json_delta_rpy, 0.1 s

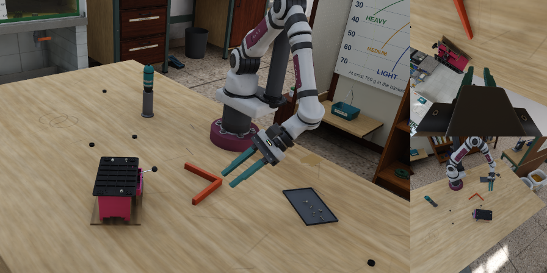R 327 271 130, 64 -35 -69, 11 92 -37, 24. Camera 973 785 699, -63 -60 -49, -72 68 9

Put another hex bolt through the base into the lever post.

{"arm": {"position": {"x": -18.5, "y": 12.5, "z": -2.9}, "rotation": {"roll": 0.0, "pitch": 4.1, "yaw": 3.9}}}
